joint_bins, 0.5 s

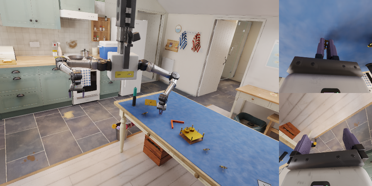R joints 82 102 -88 127 82 -77 37, 330 -499 268, 17 -3 -99, -17 -99 0, 94. L joints 64 61 -101 111 64 -64 27, 403 323 38, 0 -1 -100, -50 -87 0, 11. Torso joints 525. Base. Camera 1686 -550 884, -83 39 -39, 38 92 10

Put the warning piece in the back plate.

128 128 128 128 128 128 128 255 128 128 128 128 129 128 128 1 128 128 128 128
